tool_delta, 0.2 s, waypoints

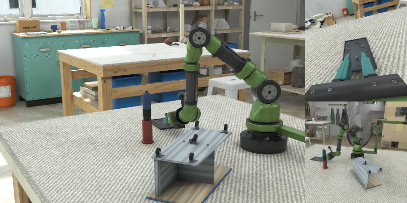R 63 504 1784, -35 36 87, 93 0 37, 28. Camera 540, 0 23 97, 100 2 0

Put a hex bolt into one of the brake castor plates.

R500500500500500500500
